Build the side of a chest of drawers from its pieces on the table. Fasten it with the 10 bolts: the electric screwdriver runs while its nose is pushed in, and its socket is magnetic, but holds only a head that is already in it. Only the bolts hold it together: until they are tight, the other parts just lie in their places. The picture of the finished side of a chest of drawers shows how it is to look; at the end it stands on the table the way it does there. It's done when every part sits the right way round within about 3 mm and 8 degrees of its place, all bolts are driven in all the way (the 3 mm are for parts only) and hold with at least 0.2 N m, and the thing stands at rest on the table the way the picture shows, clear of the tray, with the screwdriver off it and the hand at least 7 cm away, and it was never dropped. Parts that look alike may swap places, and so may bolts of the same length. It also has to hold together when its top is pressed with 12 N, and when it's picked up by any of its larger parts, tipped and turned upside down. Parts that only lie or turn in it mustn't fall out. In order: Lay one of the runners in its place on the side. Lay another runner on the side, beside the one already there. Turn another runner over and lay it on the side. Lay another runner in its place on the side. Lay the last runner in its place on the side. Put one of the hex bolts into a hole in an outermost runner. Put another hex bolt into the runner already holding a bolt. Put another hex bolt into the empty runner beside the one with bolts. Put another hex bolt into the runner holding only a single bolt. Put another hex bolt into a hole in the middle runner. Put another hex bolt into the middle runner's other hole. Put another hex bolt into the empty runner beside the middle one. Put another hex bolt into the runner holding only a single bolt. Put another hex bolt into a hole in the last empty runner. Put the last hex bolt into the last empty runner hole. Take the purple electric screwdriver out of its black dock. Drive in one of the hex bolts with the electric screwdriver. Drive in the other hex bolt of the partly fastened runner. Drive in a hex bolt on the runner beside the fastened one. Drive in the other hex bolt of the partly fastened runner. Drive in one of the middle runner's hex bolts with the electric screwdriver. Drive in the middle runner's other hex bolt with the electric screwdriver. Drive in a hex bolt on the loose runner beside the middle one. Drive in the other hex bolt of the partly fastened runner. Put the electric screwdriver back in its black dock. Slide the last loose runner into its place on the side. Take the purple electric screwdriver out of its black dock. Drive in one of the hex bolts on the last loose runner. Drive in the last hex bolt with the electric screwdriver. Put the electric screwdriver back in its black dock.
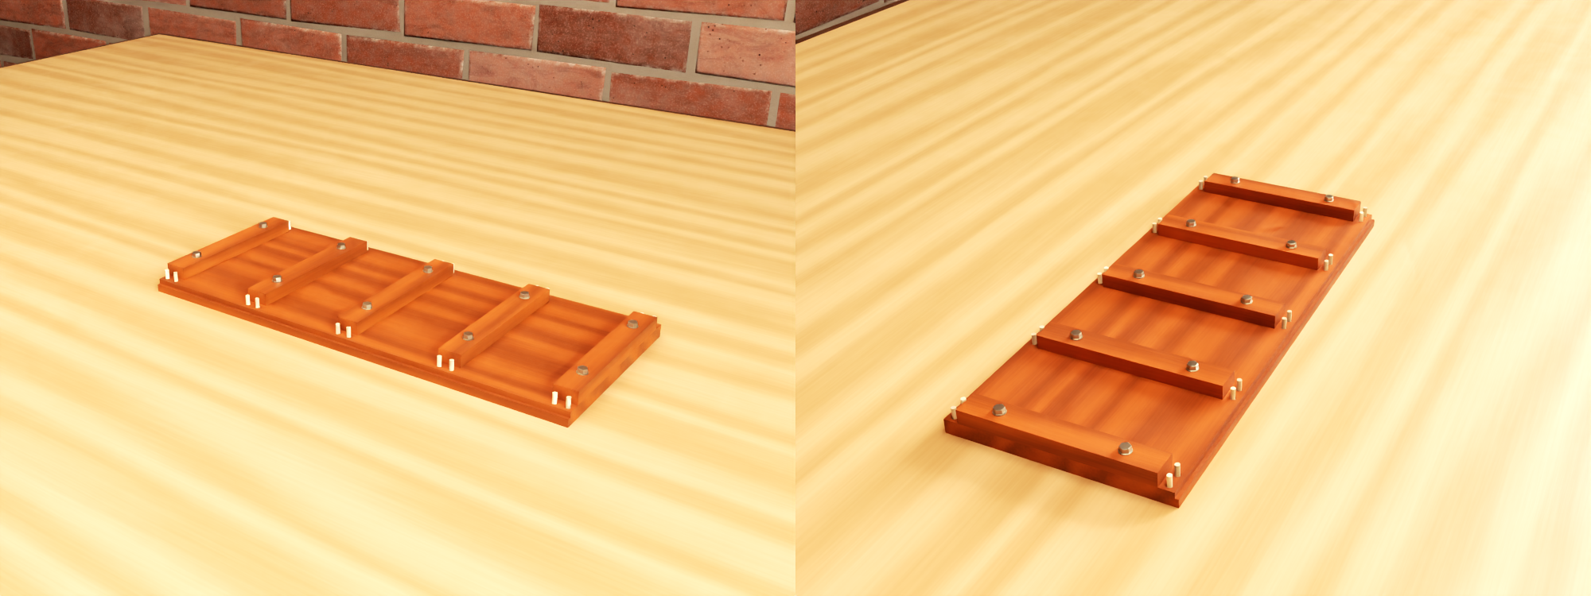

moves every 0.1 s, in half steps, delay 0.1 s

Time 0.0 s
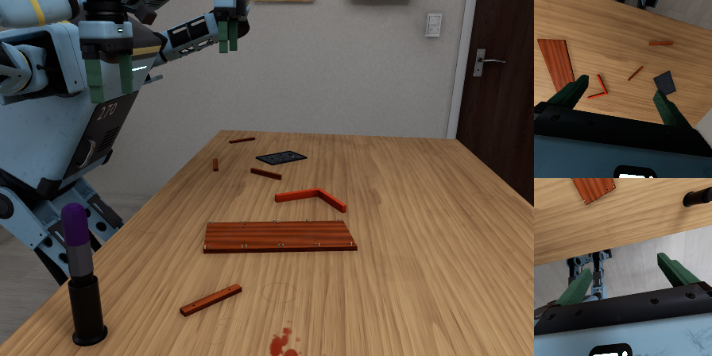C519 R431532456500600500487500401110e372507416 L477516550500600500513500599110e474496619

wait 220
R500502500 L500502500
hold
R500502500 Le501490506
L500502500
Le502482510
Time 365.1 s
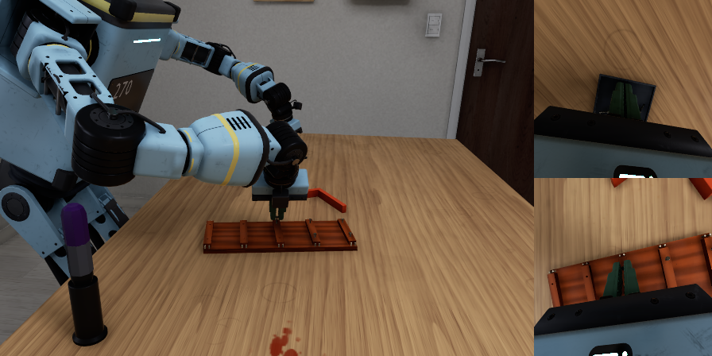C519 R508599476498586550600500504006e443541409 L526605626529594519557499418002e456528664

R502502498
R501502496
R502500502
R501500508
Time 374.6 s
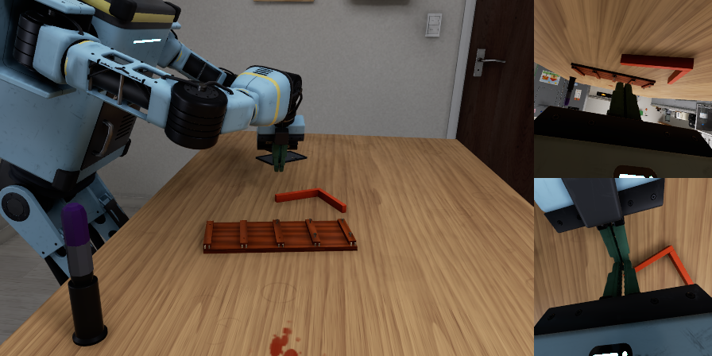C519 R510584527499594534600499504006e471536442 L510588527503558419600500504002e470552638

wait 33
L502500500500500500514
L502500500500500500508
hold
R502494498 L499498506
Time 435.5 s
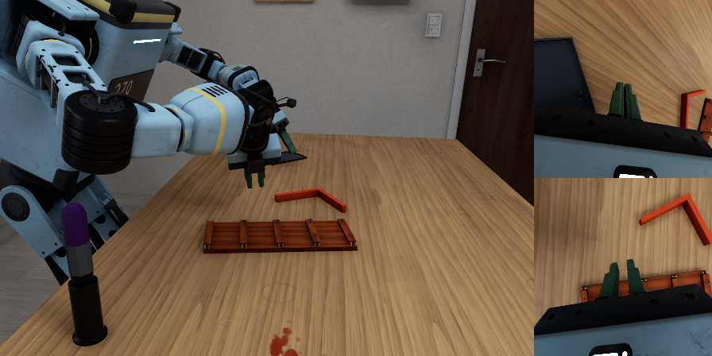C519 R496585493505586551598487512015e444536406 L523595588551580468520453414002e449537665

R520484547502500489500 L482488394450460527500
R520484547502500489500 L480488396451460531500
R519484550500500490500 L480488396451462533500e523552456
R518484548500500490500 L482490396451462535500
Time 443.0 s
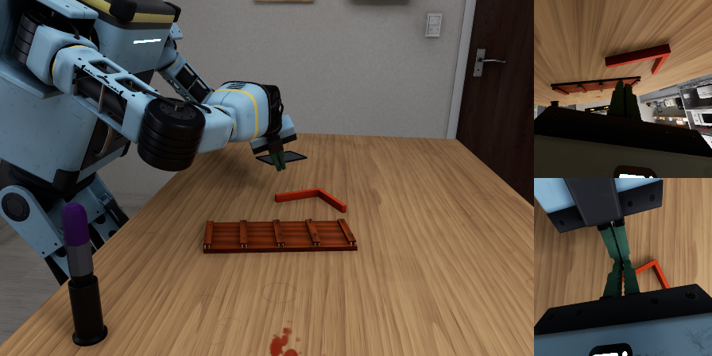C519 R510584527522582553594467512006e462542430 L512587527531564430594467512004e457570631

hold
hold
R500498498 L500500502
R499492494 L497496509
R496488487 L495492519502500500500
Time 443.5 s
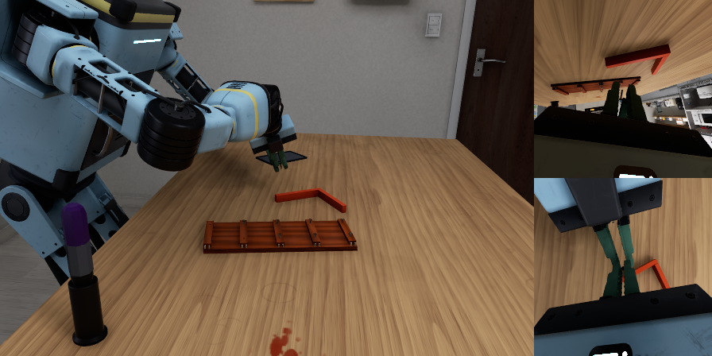C519 R510583526522582553594467512006e462542429 L512587528531564430594467512014e457570632

R491492471500500502500 L494490534508504497500e501478532
R486498454499500506500 L494494550515512491500
R480506430500500510500 L498502573530524483500
R475510413500500512500 L499510591541536479500
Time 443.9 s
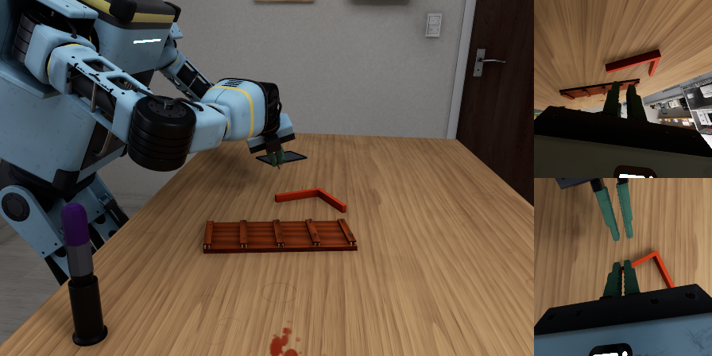C519 R507582517519583553595471512006e457540422 L511586539530570435592460499014e457563641

R473512401498500514500 L501512603549542477500
R470514398498500514500 L501514609549546479500
R470516398498500514500e443478441 L501516611550550483500e503432552
R470516398499500516500 L501516613551554487500
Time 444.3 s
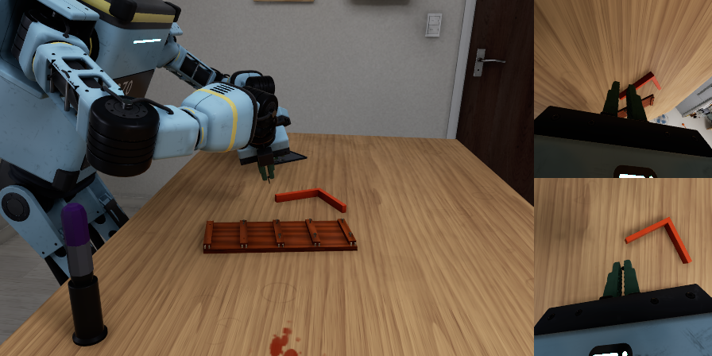C519 R501585495511585552597481511006e445537408 L511589562524586455576455454014e458549653

R473512399499498516500 L503514613547556490500
R473510399498498514500 L503514611545556492500
R471510400496500515500 L503514613544558496500
R471512402496500515500 L501512611543558501500
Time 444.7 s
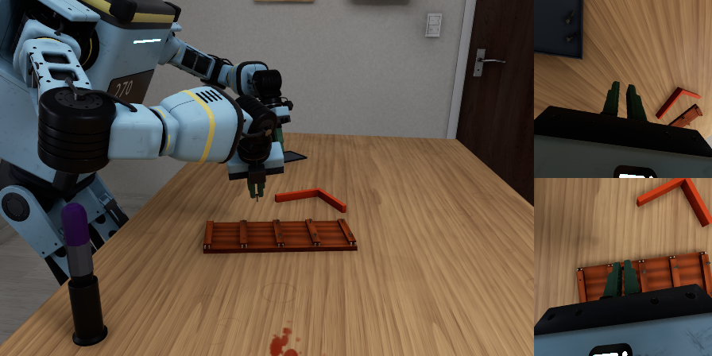C519 R495587473501586551599492512006e433533399 L512592586515596478546474415014e457539660

R475514411498500513500 L502510605539556503500
R480516430498500511500 L501508591536550506500
R489524459e486492492 L501514563523534506500
R497532482 L502522534513518504500
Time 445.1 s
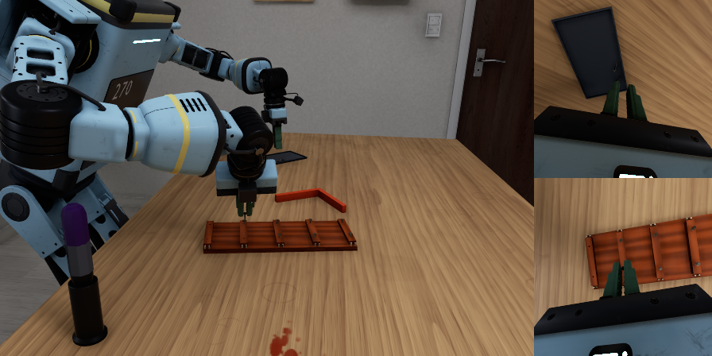C519 R490591458494587550599499512006e426531395 L512594605508600498513497401014e455534663

R499526496 L500524514506508501500
R500516500 L499520504
R500506500
hold
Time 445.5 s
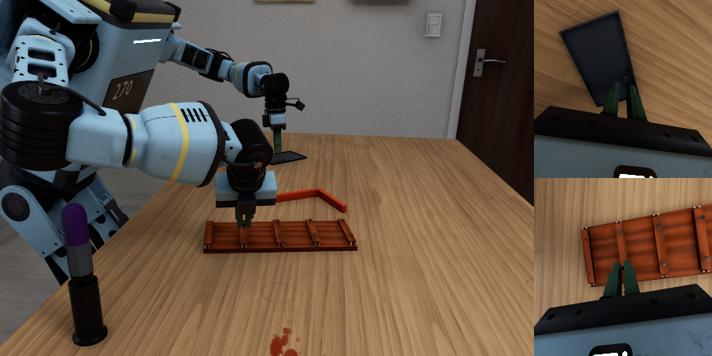C519 R490595458494587550599499512006e426532396 L512599607507600501510500400014e455535662

L500500498
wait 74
R500502500 L502502502
R500504498 L506506501
R500508498500500502500 L510514500
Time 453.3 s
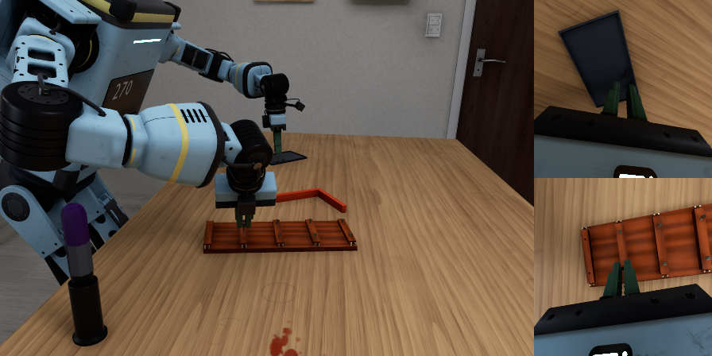C519 R490595458495587549599499512006e426532396 L512599607507600501510500400014e455535662

R499512496 L516522501
R501512496 L516522501
R502510498 L508516501
R500506498 L502512502
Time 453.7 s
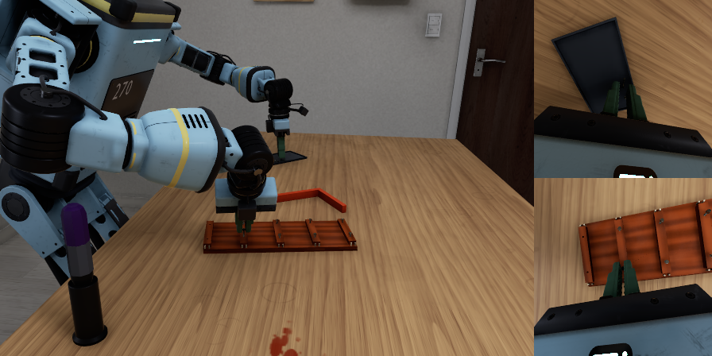C519 R490598457494587550599500512006e427533396 L515603607507600501510500400014e457538660

L502510500
R500500500 L500506500
R501502504 L500502502
R501504506 L499500506
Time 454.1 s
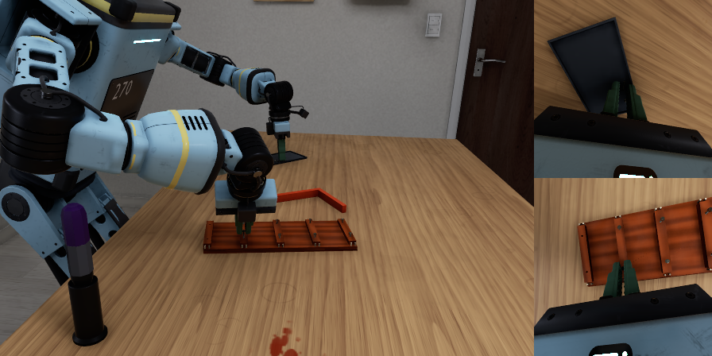C519 R490598457494587550599500512006e427533396 L515605608507600501510500400014e457538660

L498500511
L498500513
L498500514
R500500498 L500500512
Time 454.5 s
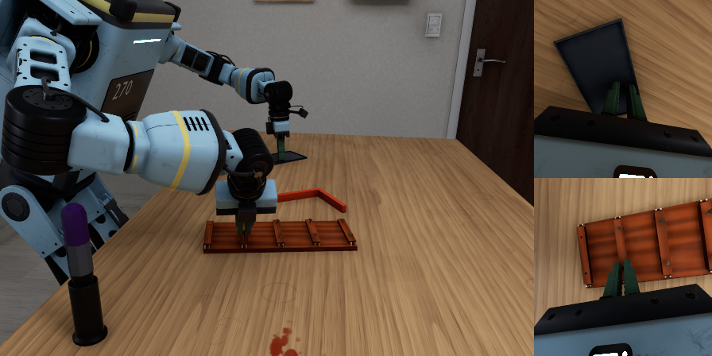C519 R490599457494587550599500512006e427533396 L515605610507600501510500400014e455537661

R502500500 L499500508
L500496502
L500490500
L502486498
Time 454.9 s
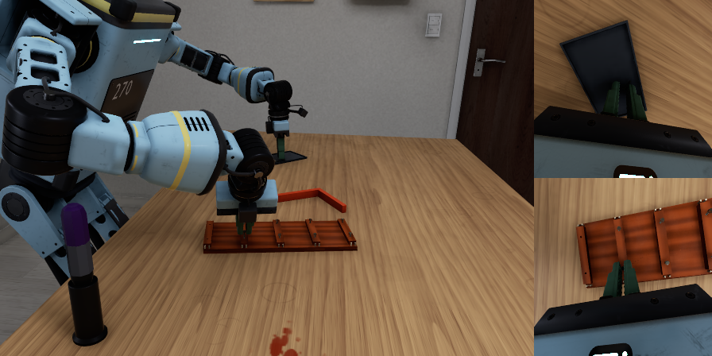C519 R490599457494587550599500512006e427533396 L515604611507600501510500400014e455536662

R498502500 L500486498
R498504500 L500490498
hold
hold
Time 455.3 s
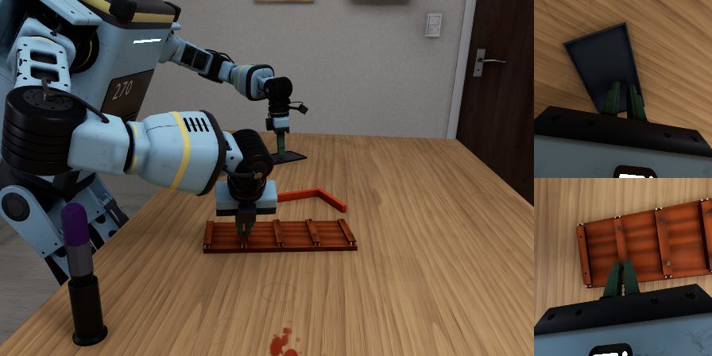C519 R490599457494587550599500512006e427533396 L515602611507600501510500400014e455536662

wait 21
R500504500
R500506500
R500508500
R500508500500500500514
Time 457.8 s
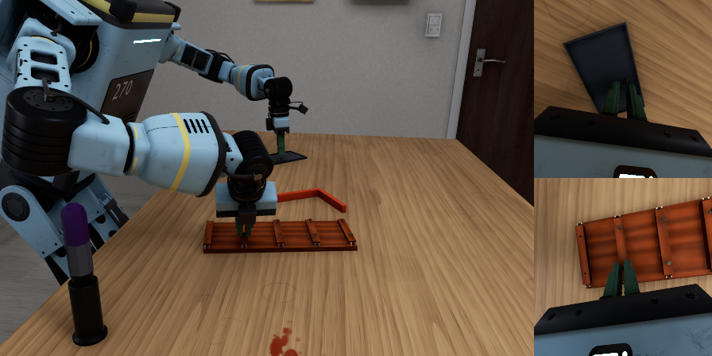C519 R490600457494587550599500512006e427534396 L515602611507600501510500400014e455536662

R500506500500500500509
hold
hold
R500498500 L500498500
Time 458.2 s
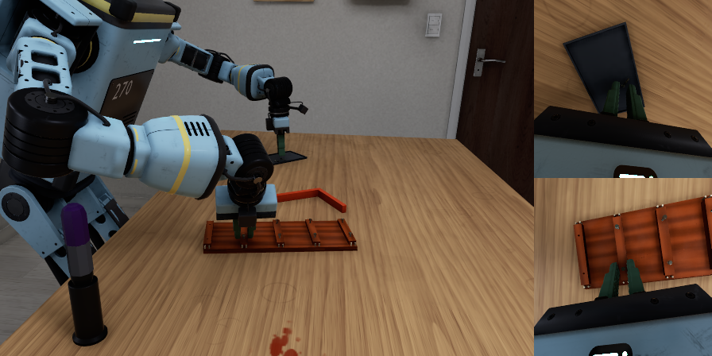C519 R490601457494587550599500512015e427534397 L515602611507600501510500400014e455536662

R500490500 L500490500
R502478500 L500482498500498500500
R502460500 L497480494500488500500
R500448500 L490480490500474500500e504492501
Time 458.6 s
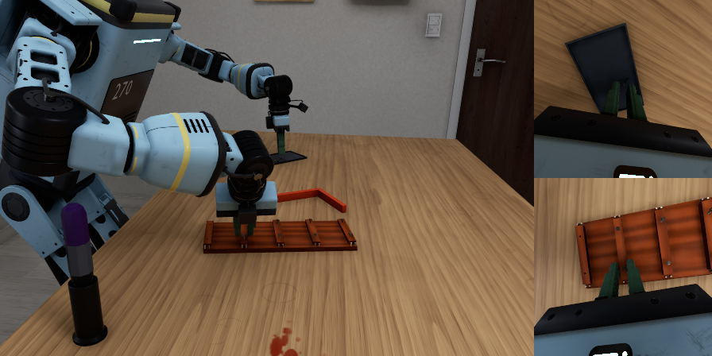C519 R490598457494587550599500512015e427533396 L515599610507600501512500401014e455535662

R500460500 L482482481500454500500
R498480500 L477484473500438500500
L477488470500434500500
L479492473500440500500
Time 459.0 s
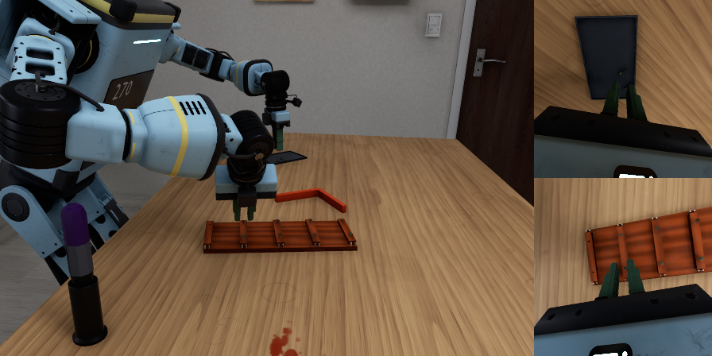C519 R490591457494587550599500512015e426531395 L511595606507600503546500411014e456536662

L487504482500458500500
L494514491500478500500
L497520496500492502500
L498518498
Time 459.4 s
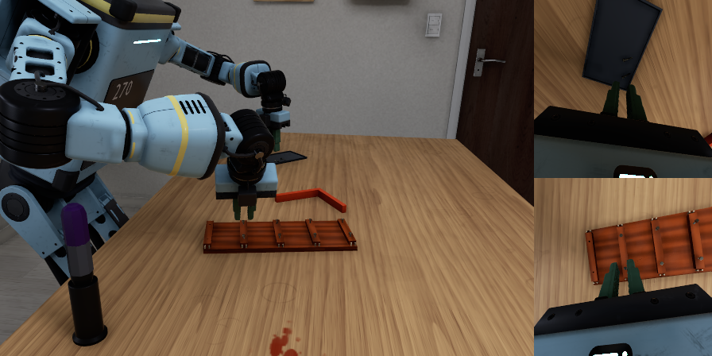C519 R490591457494587550599500512015e426531395 L508597603506600505568500427014e457538660

L500510500500500500500
hold
hold
L500500500
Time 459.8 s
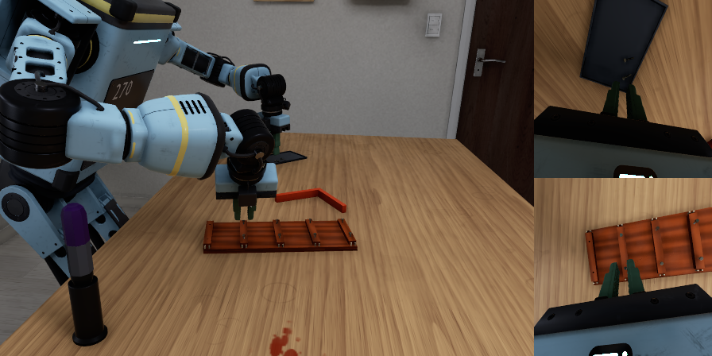C519 R490591457494587550599500512015e426531395 L508599603505600505568500427014e457539660

hold
hold
hold
hold
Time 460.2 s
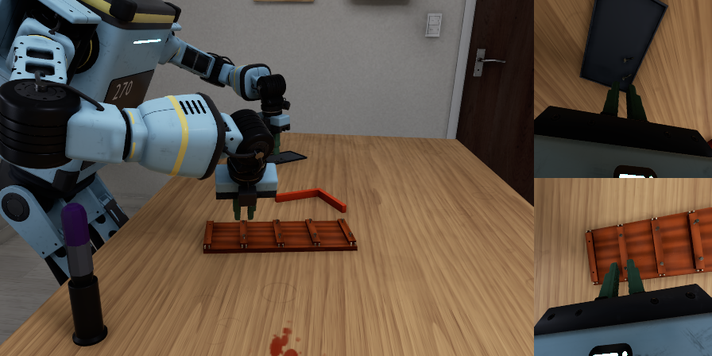C519 R490591457494587550599500512015e426531395 L508599603505600505568500427014e457539660

hold
hold
hold
hold
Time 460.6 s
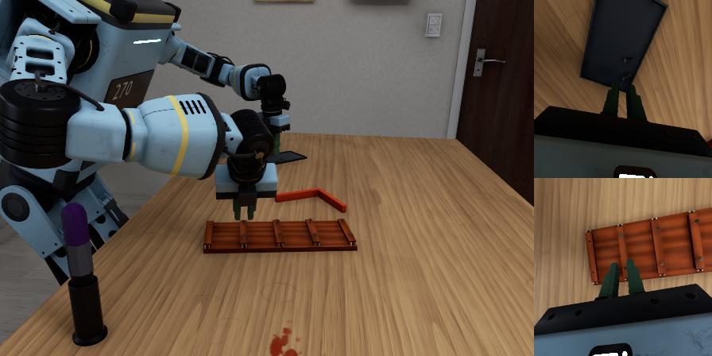C519 R490591457494587550599500512015e426531395 L508599603505600505568500427014e457539660

hold
hold
hold
hold
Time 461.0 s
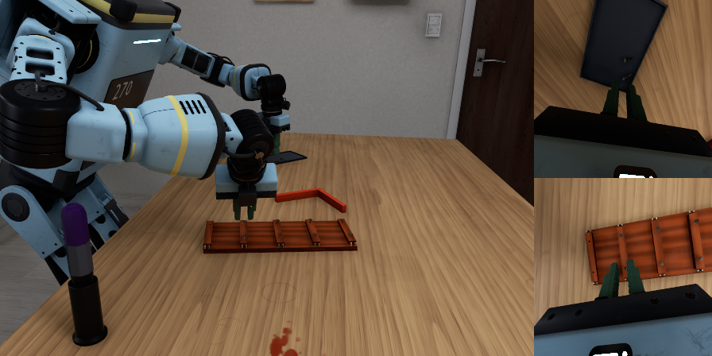C519 R490591457494587550599500512015e426531395 L508599603505600505568500427014e457539660

hold
hold
hold
hold
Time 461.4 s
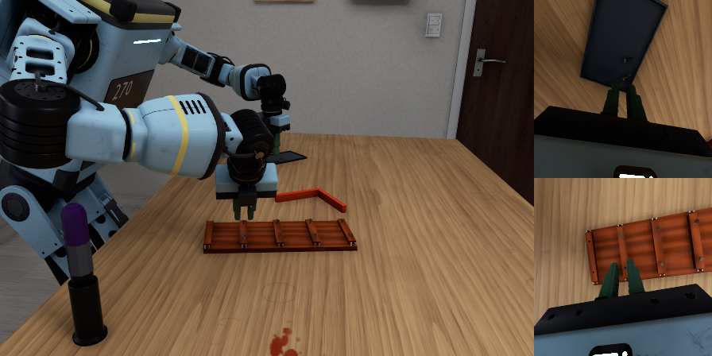C519 R490591457494587550599500512015e426531395 L508599603505600505568500427014e457539660

hold
hold
hold
hold
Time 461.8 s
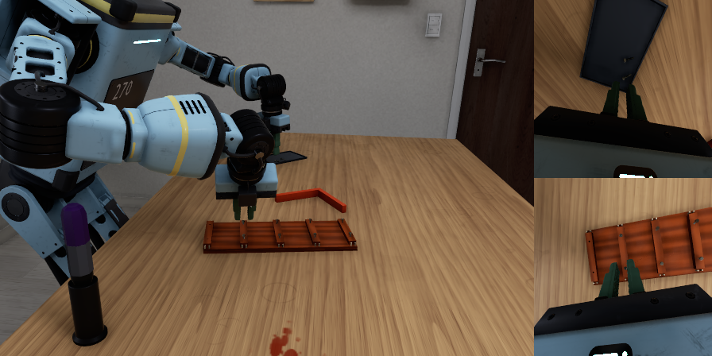C519 R490591457494587550599500512015e426531395 L508599603505600505568500427014e457539660

hold
hold
hold
hold
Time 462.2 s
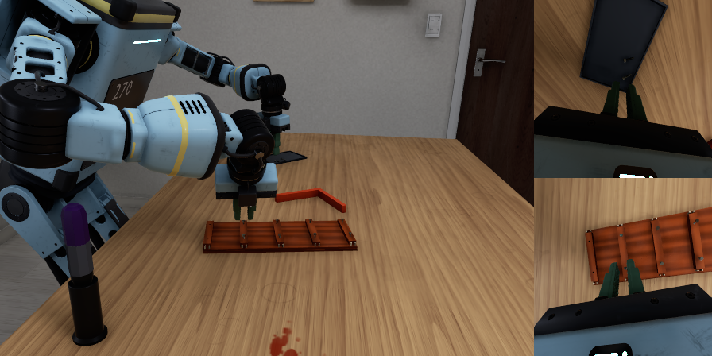C519 R490591457494587550599500512015e426531395 L508599603505600505568500427014e457539660

hold
hold
hold
hold
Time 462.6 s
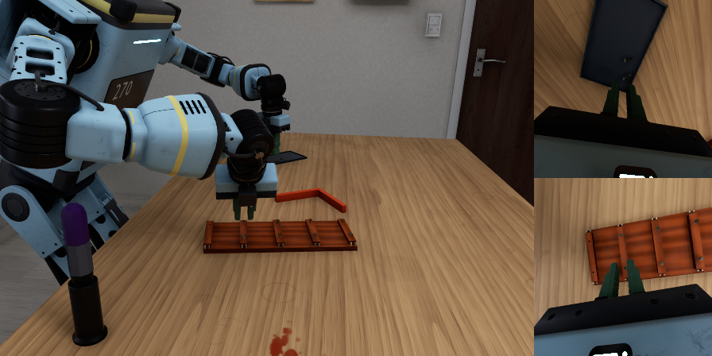C519 R490591457494587550599500512015e426531395 L508599603505600505568500427014e457539660

hold
hold
hold
hold
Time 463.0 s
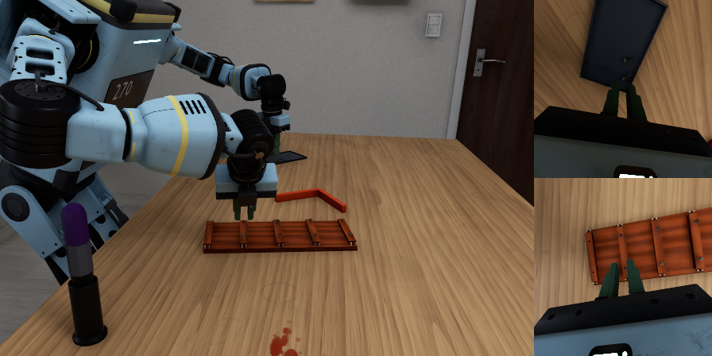C519 R490591457494587550599500512015e426531395 L508599603505600505568500427014e457539660

hold
hold
hold
hold
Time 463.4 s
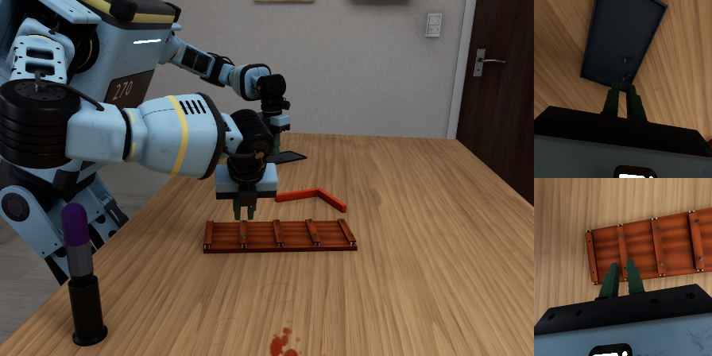C519 R490591457494587550599500512015e426531395 L508599603505600505568500427014e457539660

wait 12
L502502502
L503506504
L505514505
L510522509
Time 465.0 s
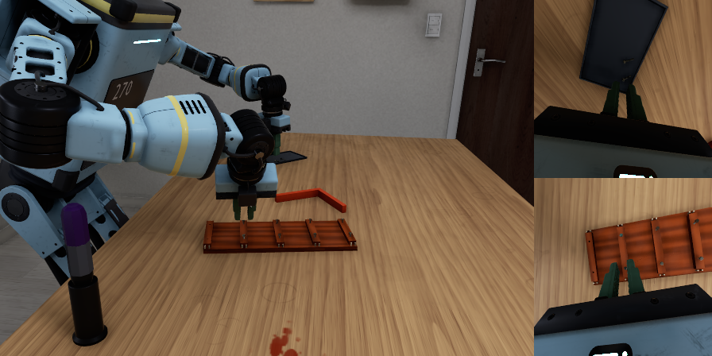C519 R490591457494587550599500512015e426531395 L509600603505600505568500427014e457539660

L510522510
L507518507
L502512502
L500508500
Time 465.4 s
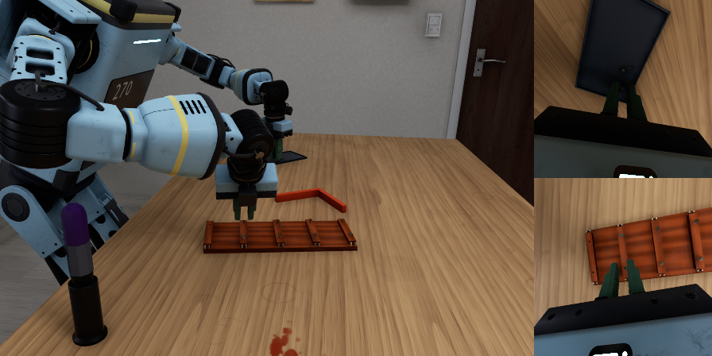C519 R490591457494587550599500512015e426531395 L511604605505600505568500427014e457540659

L498506500
L498504502
L497500505
L493498507
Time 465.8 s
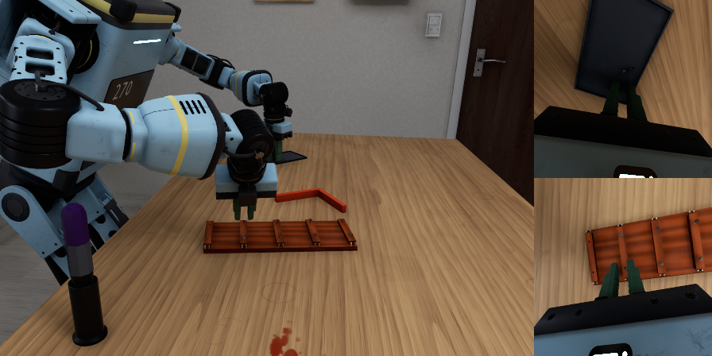C519 R490591457494587550599500512015e426531395 L510605605505600505568500427014e456541659

L491500510
L490500512
L488500512
L488500512
